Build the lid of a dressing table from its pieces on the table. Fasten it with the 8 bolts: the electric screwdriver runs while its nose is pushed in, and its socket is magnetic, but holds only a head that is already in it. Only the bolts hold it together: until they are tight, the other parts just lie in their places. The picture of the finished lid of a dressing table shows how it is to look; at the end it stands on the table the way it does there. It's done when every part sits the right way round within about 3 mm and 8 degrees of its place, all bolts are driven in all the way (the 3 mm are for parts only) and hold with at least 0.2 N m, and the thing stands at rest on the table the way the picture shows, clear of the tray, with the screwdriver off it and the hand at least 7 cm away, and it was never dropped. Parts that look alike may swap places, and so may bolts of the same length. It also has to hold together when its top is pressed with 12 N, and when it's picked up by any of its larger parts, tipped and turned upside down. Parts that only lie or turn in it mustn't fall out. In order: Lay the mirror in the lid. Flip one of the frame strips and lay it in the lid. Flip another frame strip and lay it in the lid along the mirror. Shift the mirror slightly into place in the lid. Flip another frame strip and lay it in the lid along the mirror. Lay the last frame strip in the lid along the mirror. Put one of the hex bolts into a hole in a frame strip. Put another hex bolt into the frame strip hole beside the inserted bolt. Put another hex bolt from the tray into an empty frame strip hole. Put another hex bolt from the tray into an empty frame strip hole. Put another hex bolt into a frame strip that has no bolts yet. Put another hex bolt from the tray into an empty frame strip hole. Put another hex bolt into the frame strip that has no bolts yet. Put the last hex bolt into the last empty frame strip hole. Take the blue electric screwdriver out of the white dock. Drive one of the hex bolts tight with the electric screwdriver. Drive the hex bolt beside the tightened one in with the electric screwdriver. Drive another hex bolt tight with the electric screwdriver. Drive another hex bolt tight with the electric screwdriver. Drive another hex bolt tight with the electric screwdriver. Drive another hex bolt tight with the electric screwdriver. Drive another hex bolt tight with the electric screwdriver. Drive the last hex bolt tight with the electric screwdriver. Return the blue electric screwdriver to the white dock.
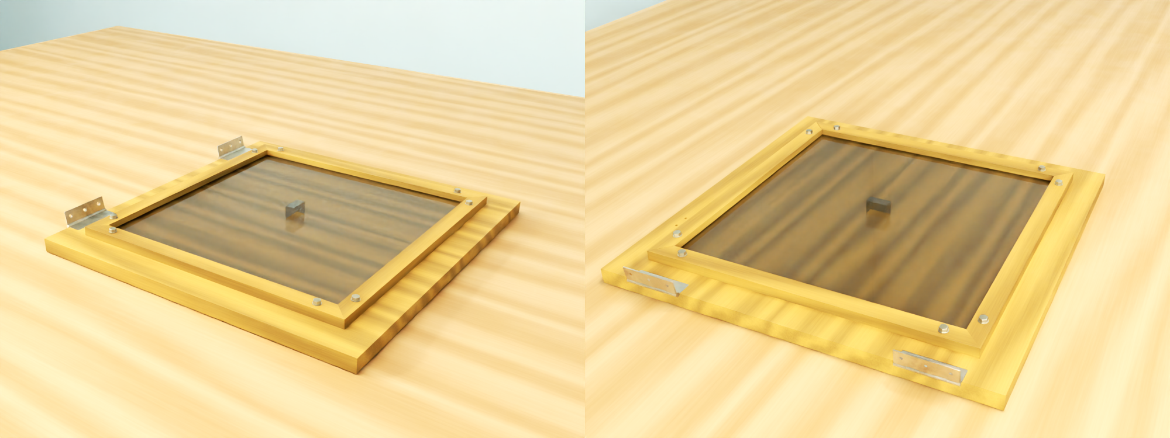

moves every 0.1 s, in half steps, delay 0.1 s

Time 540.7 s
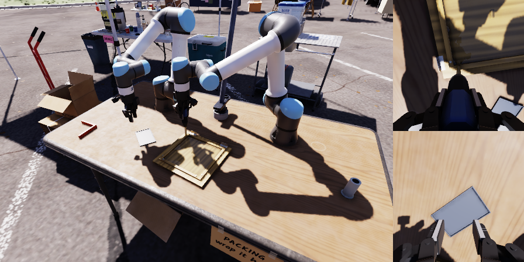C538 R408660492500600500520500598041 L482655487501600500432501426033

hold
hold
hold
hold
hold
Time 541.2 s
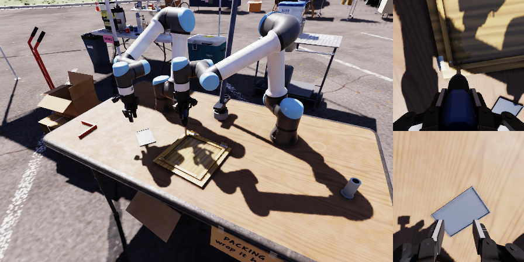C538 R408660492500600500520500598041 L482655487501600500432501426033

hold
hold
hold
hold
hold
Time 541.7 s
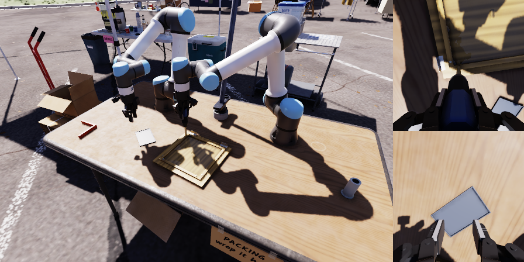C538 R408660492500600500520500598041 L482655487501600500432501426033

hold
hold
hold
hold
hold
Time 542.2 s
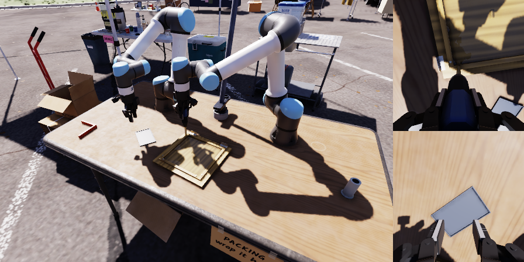C538 R408660492500600500520500598041 L482655487501600500432501426033

hold
hold
hold
hold
L501504501
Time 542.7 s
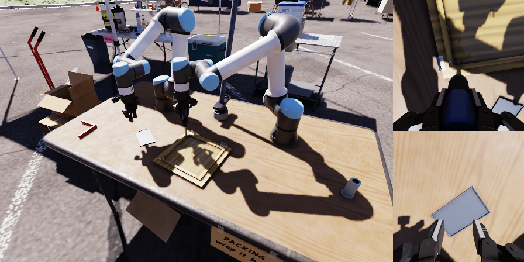C538 R408660492500600500520500598041 L482655487501600500432501427033

L501490501
L500474497
L492458488
L480452472
L463470447
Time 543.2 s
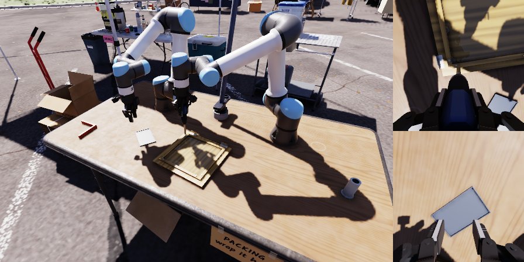C538 R408660492500600500520500598041 L481648485501600499432500427033

L449490428
L442500420
L444500419
L445498420
L444498419
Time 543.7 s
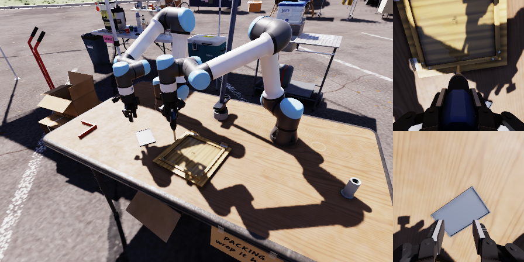C538 R409660492500600500520500598041 L467646465501600500432501427033

L443500422
L449502431
L463504450
L478506469
L489508485
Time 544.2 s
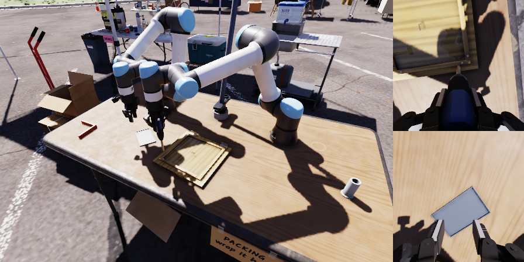C538 R409661492500600500520500598041 L454647447501600500432501426033

L496510493
L499506499
L500502500
hold
L500500500
hold
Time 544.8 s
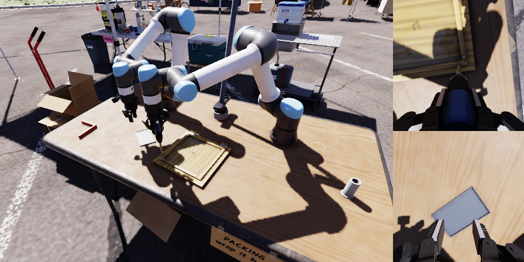C538 R408661492500600500520500598041 L453649445501600499432500427033

L500498500
hold
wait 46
L501502499
L503506497
L504510496
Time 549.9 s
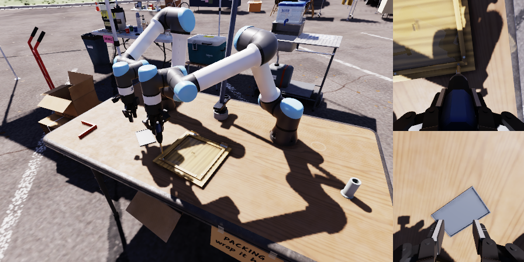C538 R408661492500600500520500598041 L453649445501600499432500427033

L504510496
L503510497
L501510499
L501510499
L500512500
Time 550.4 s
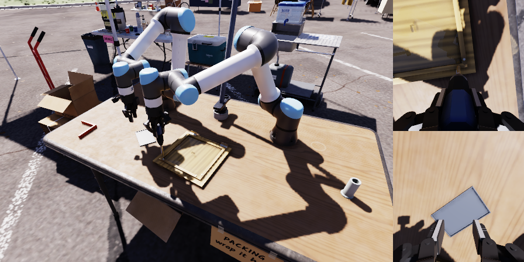C538 R408661492500600500520500598041 L454652444501600499432500427033

L500512500
hold
hold
hold
hold
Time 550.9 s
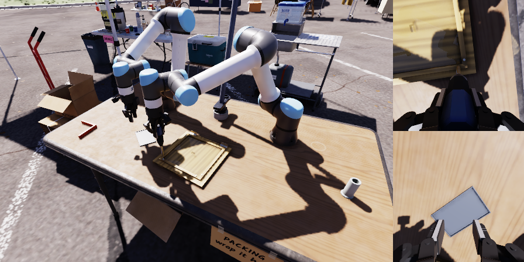C538 R408661492500600500520500598041 L454653444501600500432500427033

L500508500
L500510500
hold
hold
hold
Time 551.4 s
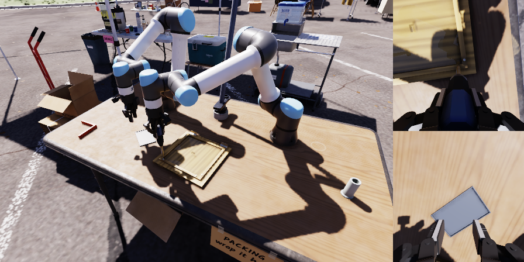C538 R408661492500600500520500598041 L454653444501600500432500427033

L500510500
hold
hold
hold
hold
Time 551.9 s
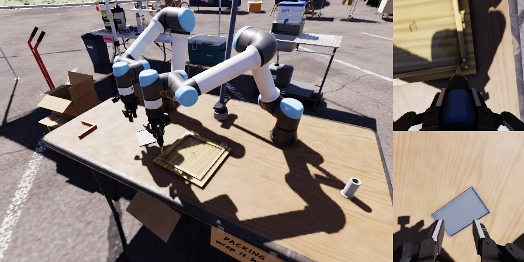C538 R408660492500600500520500598041 L454654444501600500432501427033

hold
L503510500
hold
L500508500
hold
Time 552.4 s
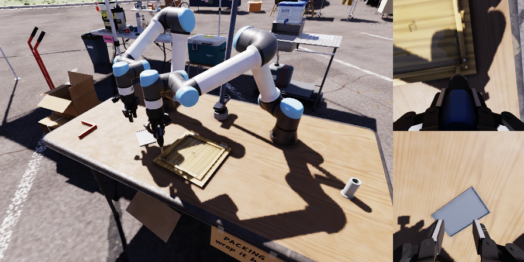C538 R408660492500600500520500598041 L454654444501600500432500427033

L500510500
hold
hold
hold
hold
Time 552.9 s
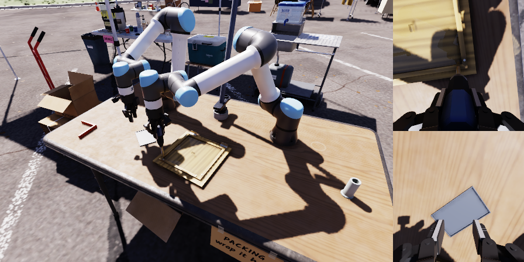C538 R408660492500600500520500598041 L454654444501600500432500427033

L500510500
hold
hold
hold
L501510501
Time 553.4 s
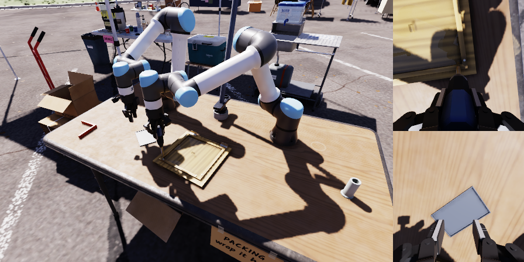C538 R408660492500600500520500598041 L454654444501600500432501427033

hold
hold
L500510500
hold
hold
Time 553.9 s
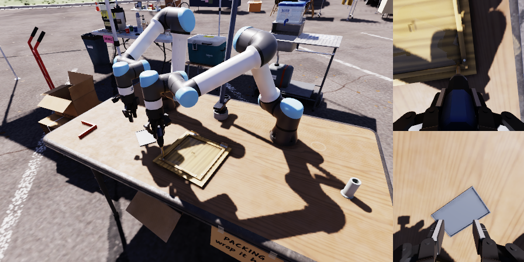C538 R408660492500600500520500598041 L454654444501600499432500427033

hold
hold
hold
L500510500
hold
